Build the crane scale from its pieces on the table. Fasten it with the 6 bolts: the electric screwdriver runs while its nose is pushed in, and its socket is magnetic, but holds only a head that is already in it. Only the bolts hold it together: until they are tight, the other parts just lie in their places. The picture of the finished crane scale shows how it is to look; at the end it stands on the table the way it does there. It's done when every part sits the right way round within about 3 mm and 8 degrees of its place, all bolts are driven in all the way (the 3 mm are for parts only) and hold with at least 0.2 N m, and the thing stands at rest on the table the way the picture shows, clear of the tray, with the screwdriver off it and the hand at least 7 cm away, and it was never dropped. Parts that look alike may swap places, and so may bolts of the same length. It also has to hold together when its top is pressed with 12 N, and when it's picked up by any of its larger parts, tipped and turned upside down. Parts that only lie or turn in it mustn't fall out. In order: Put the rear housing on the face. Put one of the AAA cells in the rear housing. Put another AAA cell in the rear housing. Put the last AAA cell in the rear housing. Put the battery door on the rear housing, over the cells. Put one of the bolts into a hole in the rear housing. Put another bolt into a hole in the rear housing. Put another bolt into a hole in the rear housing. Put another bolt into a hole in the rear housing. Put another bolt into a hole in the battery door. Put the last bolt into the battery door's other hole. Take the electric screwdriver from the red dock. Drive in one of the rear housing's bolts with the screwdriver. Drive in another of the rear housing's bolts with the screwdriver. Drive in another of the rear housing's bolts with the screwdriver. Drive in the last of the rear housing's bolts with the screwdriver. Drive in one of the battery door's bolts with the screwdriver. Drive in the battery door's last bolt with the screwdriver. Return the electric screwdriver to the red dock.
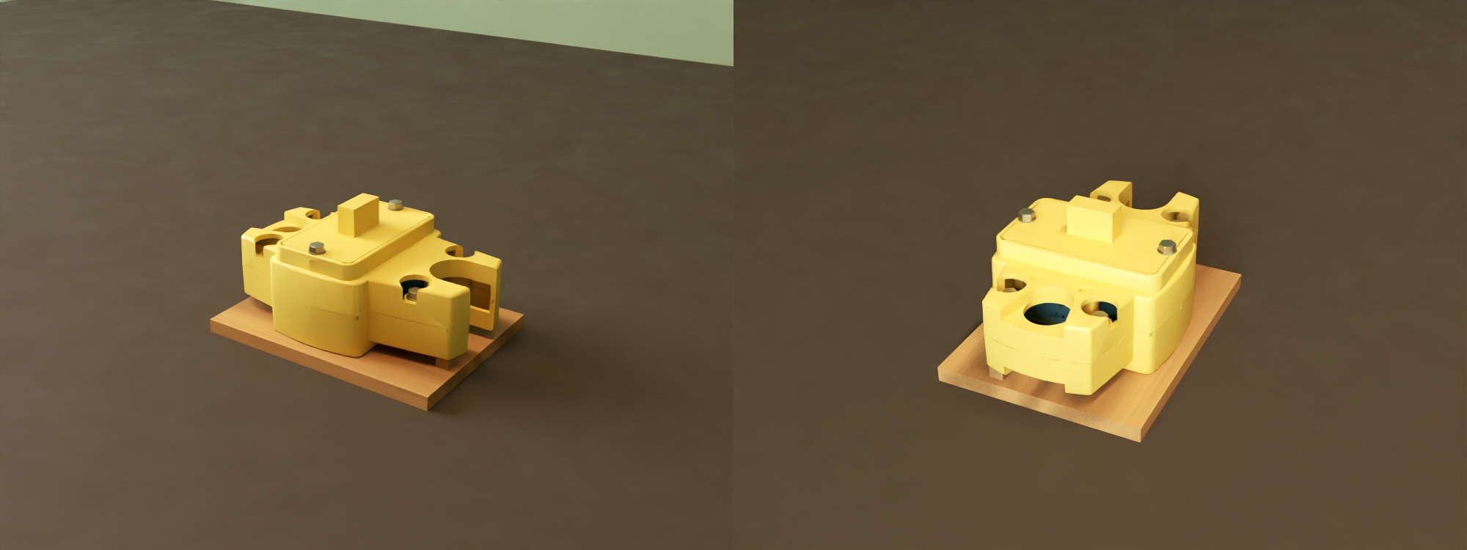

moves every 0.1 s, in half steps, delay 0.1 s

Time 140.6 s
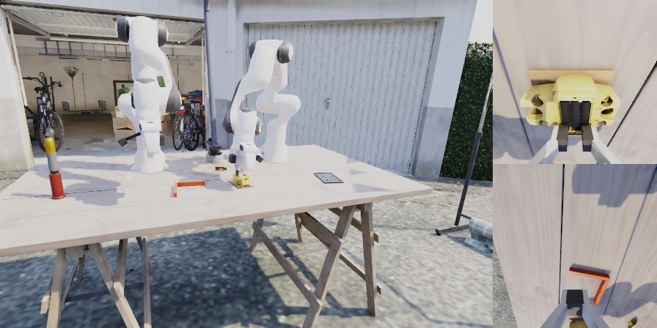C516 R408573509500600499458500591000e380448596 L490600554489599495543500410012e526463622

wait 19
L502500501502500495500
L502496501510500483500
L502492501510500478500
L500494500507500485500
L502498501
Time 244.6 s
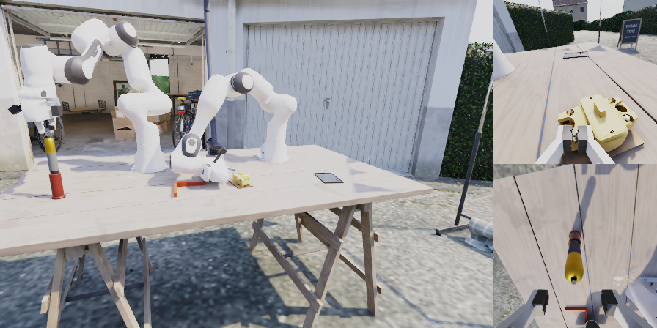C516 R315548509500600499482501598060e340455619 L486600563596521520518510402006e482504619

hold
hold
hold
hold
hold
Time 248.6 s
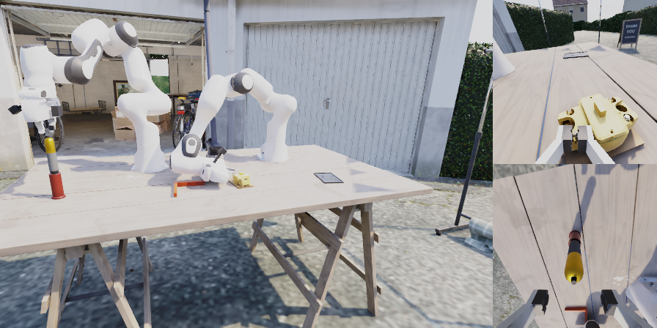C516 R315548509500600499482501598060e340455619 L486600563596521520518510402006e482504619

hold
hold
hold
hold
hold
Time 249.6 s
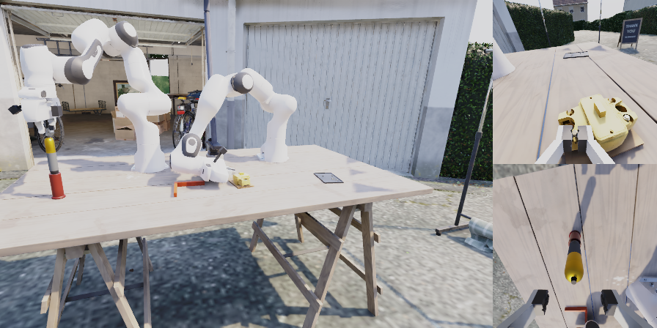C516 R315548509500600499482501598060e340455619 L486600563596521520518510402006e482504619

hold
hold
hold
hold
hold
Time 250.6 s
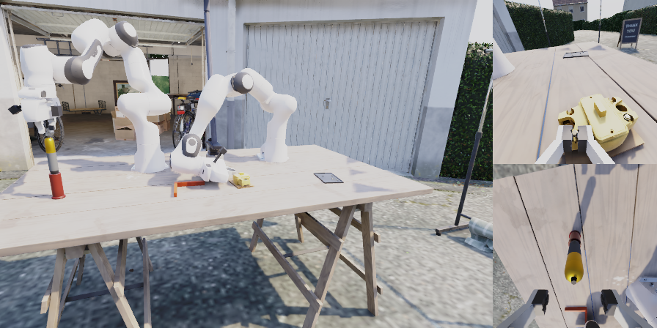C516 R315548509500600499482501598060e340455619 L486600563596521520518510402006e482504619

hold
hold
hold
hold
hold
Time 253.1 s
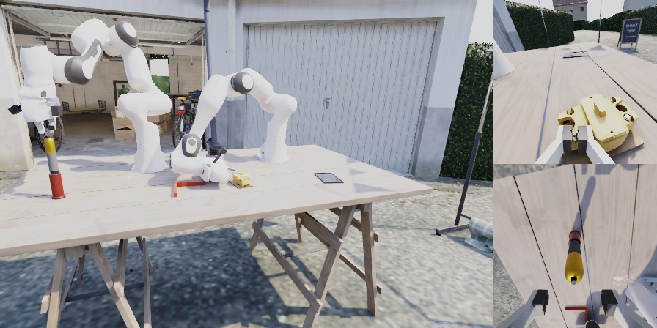C516 R315548509500600499482501598060e340455619 L486600563596521520518510402006e482504619

hold
hold
hold
hold
hold
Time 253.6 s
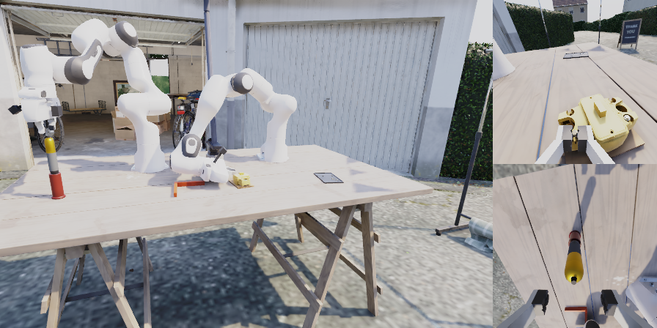C516 R315548509500600499482501598060e340455619 L486600563596521520518510402006e482504619

hold
hold
hold
hold
hold
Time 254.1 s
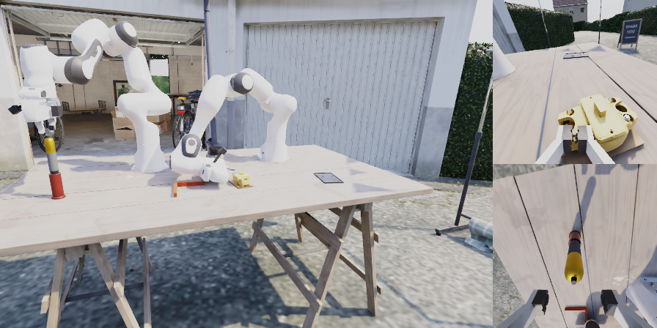C516 R315548509500600499482501598060e340455619 L486600563596521520518510402006e482504619

hold
hold
hold
hold
hold
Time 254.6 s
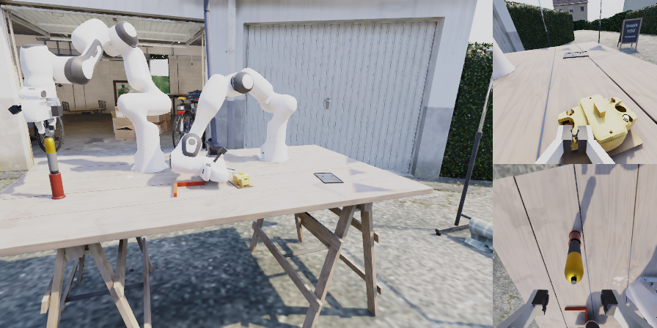C516 R315548509500600499482501598060e340455619 L486600563596521520518510402006e482504619

hold
hold
hold
hold
hold
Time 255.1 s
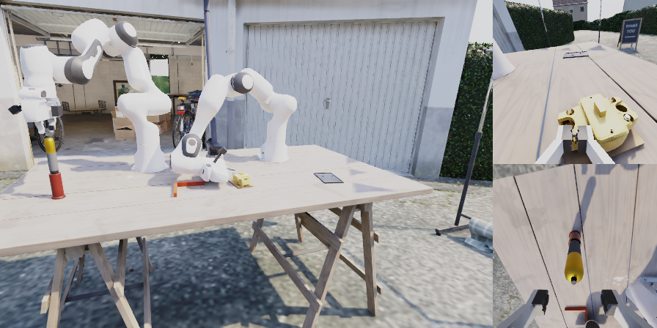C516 R315548509500600499482501598060e340455619 L486600563596521520518510402006e482504619

hold
hold
hold
hold
hold
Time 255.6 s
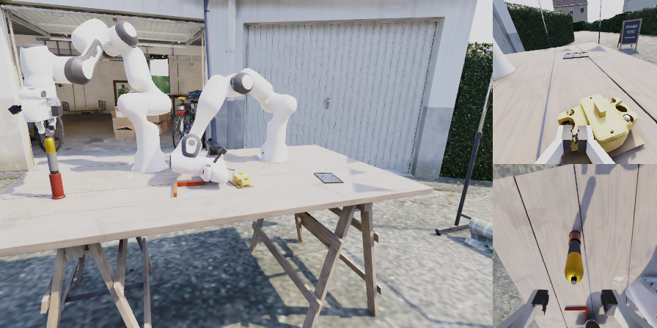C516 R315548509500600499482501598060e340455619 L486600563596521520518510402006e482504619

hold
hold
hold
hold
hold
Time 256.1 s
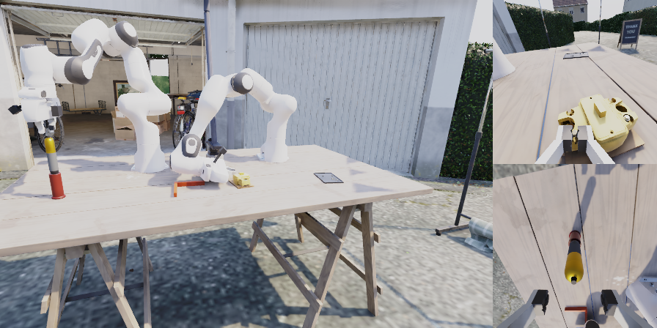C516 R315548509500600499482501598060e340455619 L486600563596521520518510402006e482504619

hold
hold
hold
hold
hold
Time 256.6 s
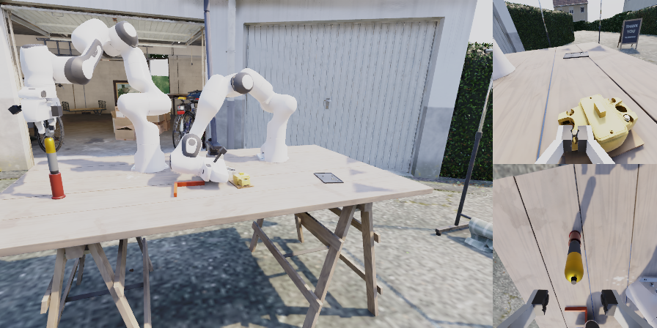C516 R315548509500600499482501598060e340455619 L486600563596521520518510402006e482504619

hold
hold
hold
hold
hold
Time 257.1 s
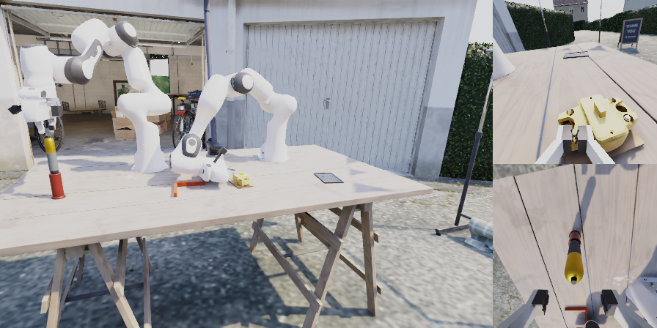C516 R315548509500600499482501598060e340455619 L486600563596521520518510402006e482504619

hold
hold
hold
hold
hold
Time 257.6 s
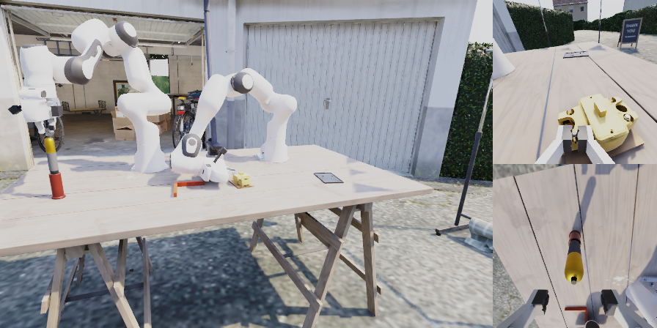C516 R315548509500600499482501598060e340455619 L486600563596521520518510402006e482504619

hold
hold
hold
hold
hold
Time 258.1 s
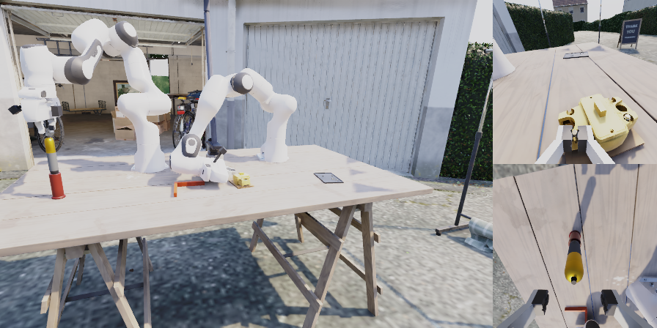C516 R315548509500600499482501598060e340455619 L486600563596521520518510402006e482504619

hold
hold
hold
hold
hold
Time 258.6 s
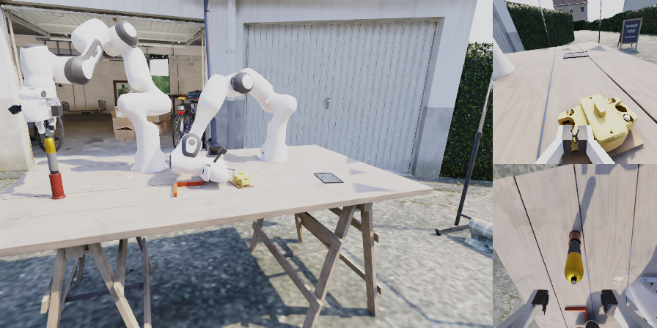C516 R315548509500600499482501598060e340455619 L486600563596521520518510402006e482504619

hold
hold
hold
hold
hold
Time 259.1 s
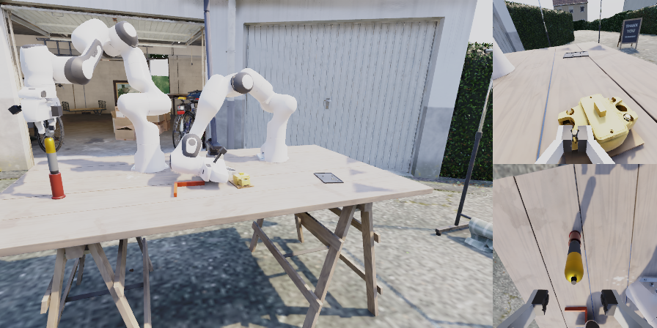C516 R315548509500600499482501598060e340455619 L486600563596520520518510402006e482504619

hold
hold
hold
hold
hold
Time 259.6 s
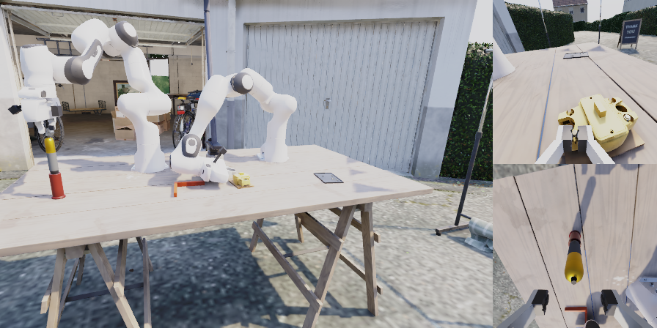C516 R315548509500600499482501598060e340455619 L486600563596521520518510402006e482504619

hold
hold
hold
hold
hold
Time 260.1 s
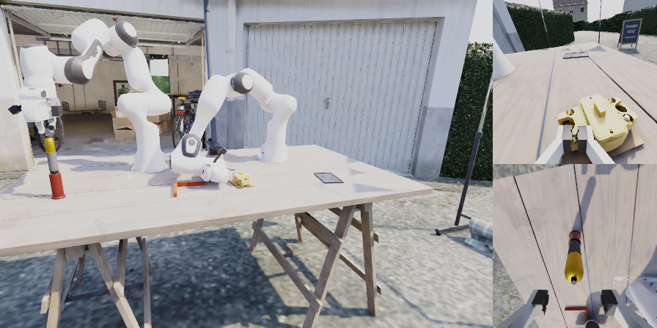C516 R315548509500600499482501598060e340455619 L486600563596521520518510402006e482504619

hold
hold
hold
hold
hold
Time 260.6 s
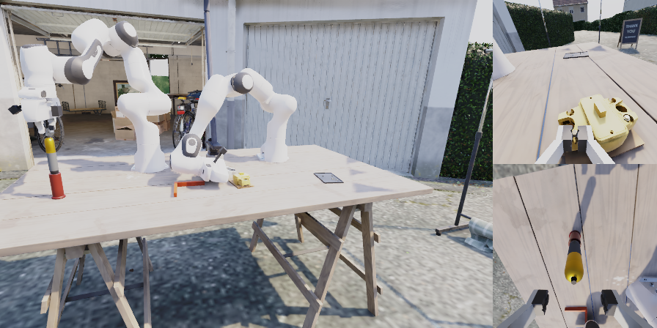C516 R315548509500600499482501598060e340455619 L486600563596521520518510402006e482504619

hold
hold
hold
hold
hold
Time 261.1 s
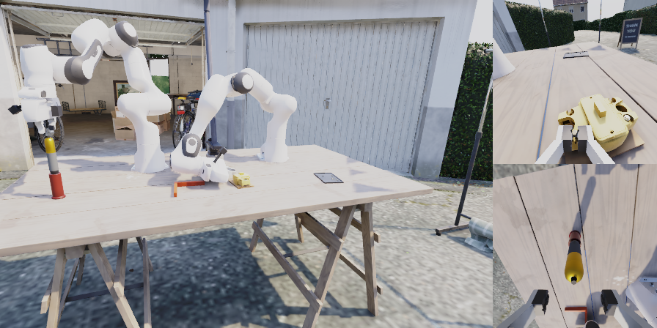C516 R315548509500600499482501598060e340455619 L486600563596521520518510402006e482504619

hold
hold
hold
hold
hold
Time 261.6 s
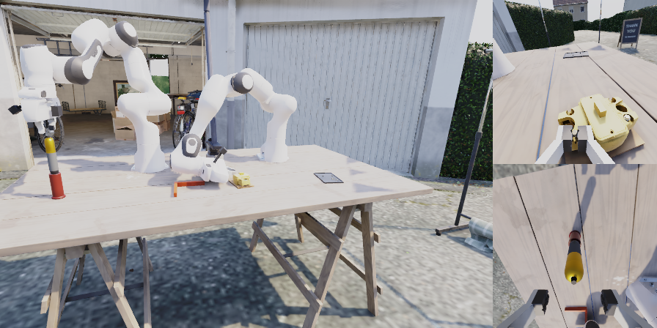C516 R315548509500600499482501598060e340455619 L486600563596521520518510402006e482504619

hold
hold
hold
hold
hold
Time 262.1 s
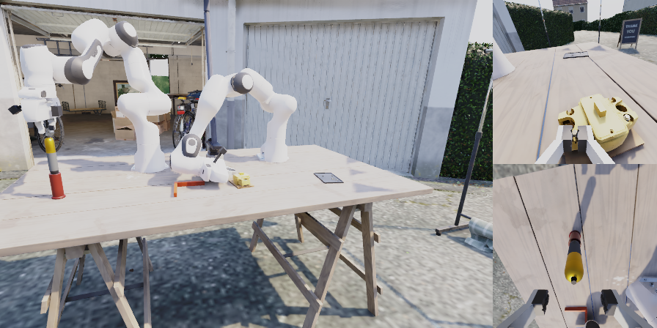C516 R315548509500600499482501598060e340455619 L486600563596521520518510402006e482504619

hold
hold
hold
hold
hold
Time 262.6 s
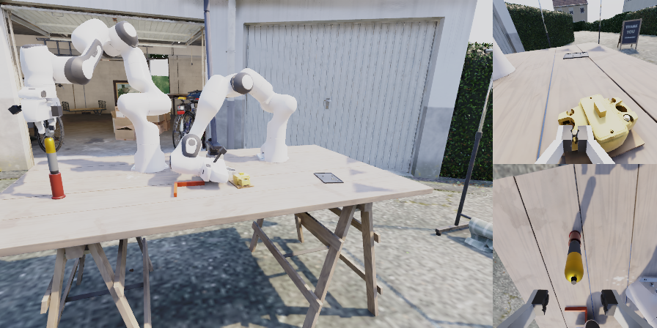C516 R315548509500600499482501598060e340455619 L486600563596521520518510402006e482504619

hold
hold
hold
hold
hold
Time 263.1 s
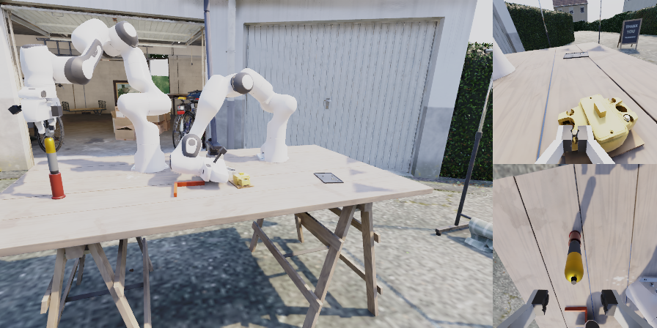C516 R315548509500600499482501598060e340455619 L486600563596521520518510402006e482504619

hold
hold
hold
hold
hold
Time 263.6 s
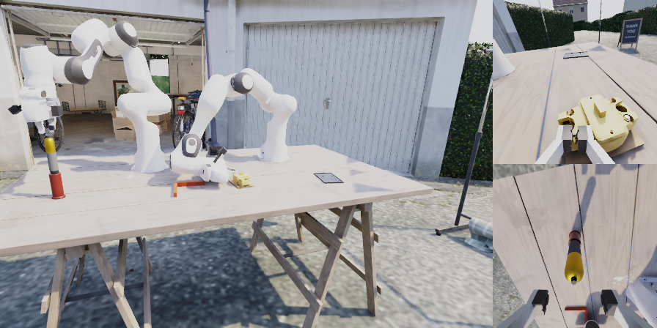C516 R315548509500600499482501598060e340455619 L486600563596521520518510402006e482504619

hold
hold
hold
hold
hold
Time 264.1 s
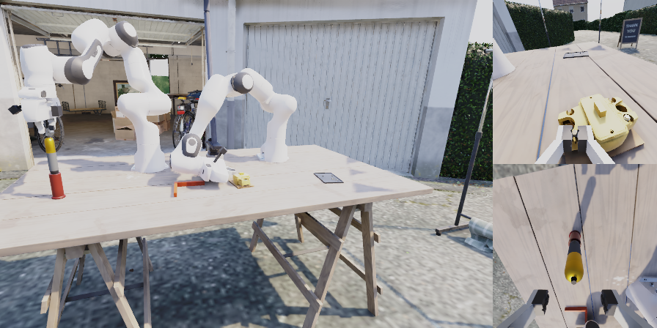C516 R315548509500600499482501598060e340455619 L486600563596521520518510402006e482504619

hold
hold
hold
hold
hold
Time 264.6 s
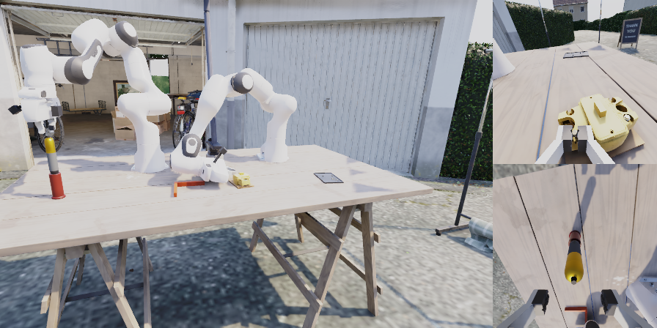C516 R315548509500600499482501598060e340455619 L486600563596521520518510402006e482504619

hold
hold
hold
hold
hold
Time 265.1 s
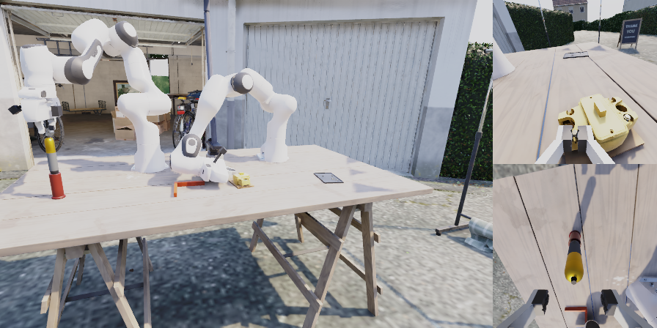C516 R315548509500600499482501598060e340455619 L486600563596521520518510402006e482504619

hold
hold
hold
hold
hold
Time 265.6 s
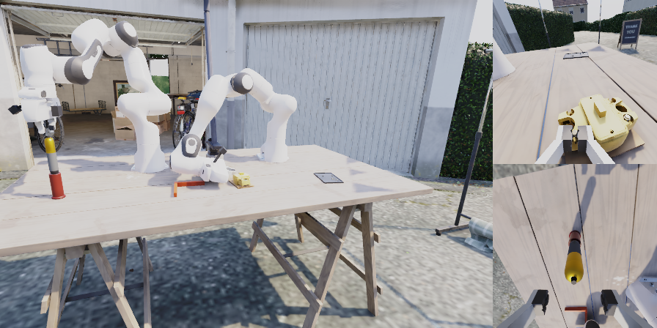C516 R315548509500600499482501598060e340455619 L486600563596521520518510402006e482504619

hold
hold
hold
hold
hold
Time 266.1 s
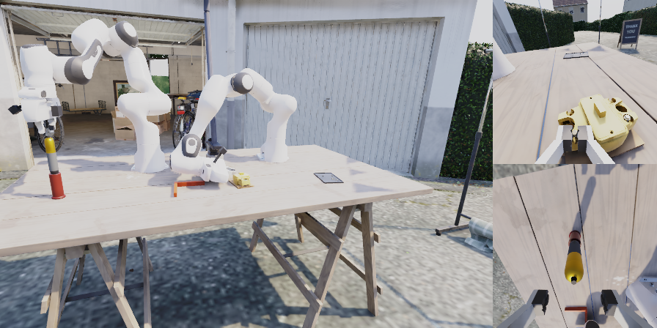C516 R315548509500600499482501598060e340455619 L486600563596521520518510402006e482504619

hold
hold
hold
hold
hold
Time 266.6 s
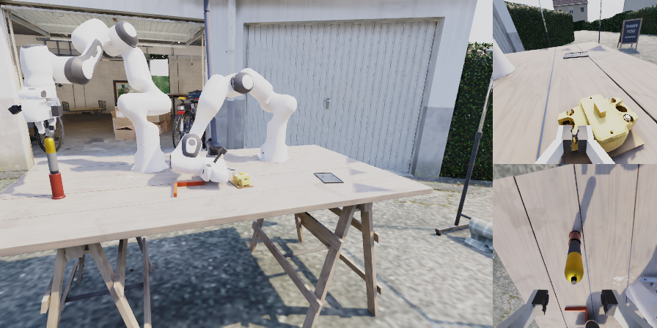C516 R315548509500600499482501598060e340455619 L486600563596521520518510402006e482504619

hold
hold
hold
hold
hold
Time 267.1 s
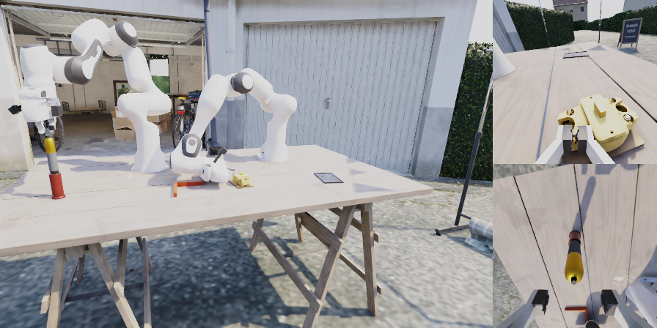C516 R315548509500600499482501598060e340455619 L486600563596521520518510402006e482504619

hold
hold
hold
hold
hold
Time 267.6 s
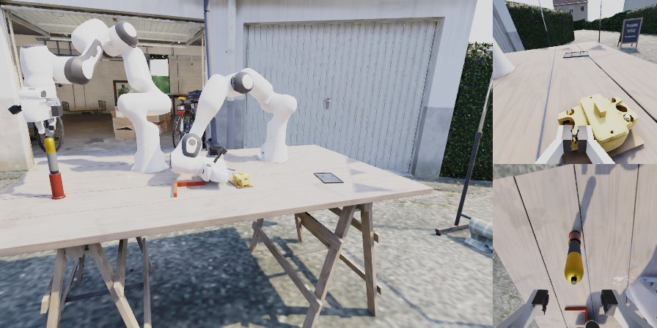C516 R315548509500600499482501598060e340455619 L486600563596521520518510402006e482504619

hold
hold
hold
hold
hold
